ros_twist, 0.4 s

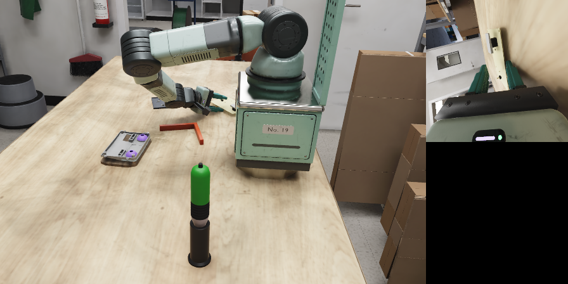R 157 -369 33, -72 -61 -33, 25 21 -94, 40. Camera 110 936 563, 5 -88 -47, -100 -7 3

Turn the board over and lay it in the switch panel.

twist: {linear: {x: -0.019, y: -0.011, z: -0.001}, angular: {x: 0.00, y: 0.00, z: 0.00}}
gripper: {position: 0.040}
